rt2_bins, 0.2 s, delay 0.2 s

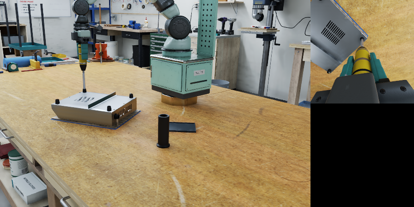R 433 -224 1006, 1 0 -100, -7 -100 0, 36. Camera 1094 1133 1217, -61 -74 -29, -78 63 1

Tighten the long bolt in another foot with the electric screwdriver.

0 129 127 128 128 128 128 184
